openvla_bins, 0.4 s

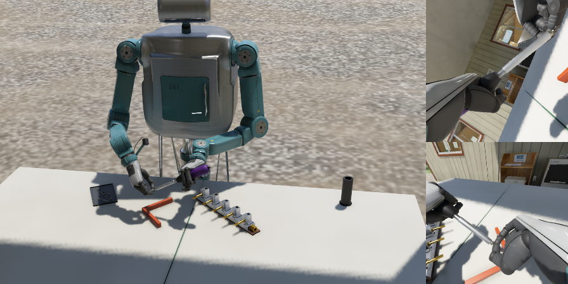R -222 187 1912, 65 64 41, -9 60 -79, 0, tips 18 41 106, 19 54 108, 7 45 63. L -77 182 1824, 16 90 -40, 43 30 85, 0, tips 35 -64 103, 20 -37 68, 5 -37 67. Base. Camera 1841, -2 -90 -43

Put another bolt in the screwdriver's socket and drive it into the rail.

133 124 126 128 128 128 0 128 128 128 128 128 128 128 128 128 128 128 128 128 128 128 0 128 128 128 128 128 128 128 128 128 128 128 128
